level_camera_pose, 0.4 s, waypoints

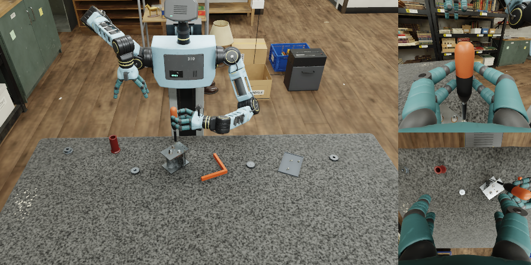R -296 766 1202, 0 100 0, 100 0 2, 112, tips 19 -66 131, 19 66 131, -19 66 131, -19 -66 131. L -113 895 1194, -97 2 24, 24 0 97, 24, tips 18 20 130, 19 -20 130, -19 -20 130, -19 20 131. Base. Camera 1146, 0 63 77, 100 0 0
R426691550500600500600500502112t500500500i500500500m500500500r500500500 L472724549403502524524500597024t500500500i500500500m500500500r500500500 B500500500

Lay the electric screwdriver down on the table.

L472722551403502524524500597009t500476489i500534482m500535482r500465480
